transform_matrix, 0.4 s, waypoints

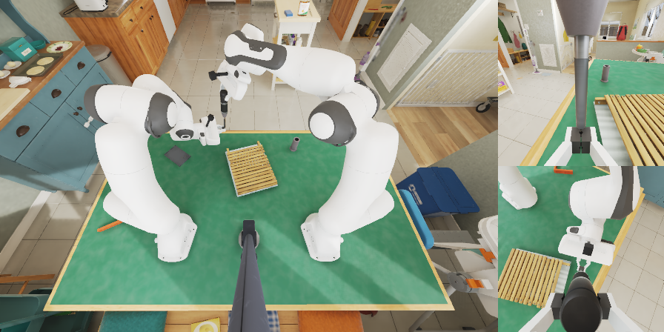R 597 117 1141, -25 50 -83, 87 49 3, 36. L 588 152 917, 26 -96 -14, -97 -26 0, 1. Head 0 60. Camera -93 0 1656, 50 0 -87, 0 -100 0
right matrix: -0.426 0.868 -0.253 0.597 0.713 0.495 0.497 0.117 0.557 0.032 -0.830 1.141; gripper: 0.036
left matrix: 0.037 -0.965 0.259 0.588 -0.134 -0.262 -0.956 0.152 0.990 0.000 -0.139 0.917; gripper: 0.001
head: -0.001 1.048

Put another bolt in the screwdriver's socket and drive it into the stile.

right matrix: -0.428 0.869 -0.250 0.597 0.713 0.494 0.498 0.117 0.556 0.034 -0.830 1.141; gripper: 0.026
left matrix: 0.037 -0.965 0.260 0.588 -0.133 -0.262 -0.956 0.152 0.990 0.001 -0.138 0.917; gripper: 0.012
head: -0.002 1.049
